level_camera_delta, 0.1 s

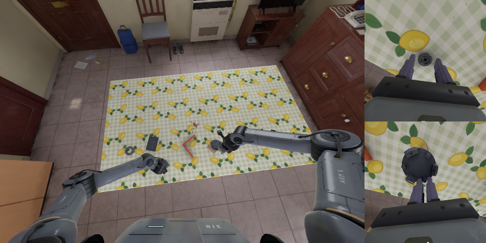R 274 860 134, 2 100 2, 79 -3 61, 13. L -134 954 11, 0 100 0, 80 0 60, 50. Base. Head 0 69. Camera 980, 0 93 36, 100 0 0

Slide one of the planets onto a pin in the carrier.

R500500500 L500510500 B500500500 E499500
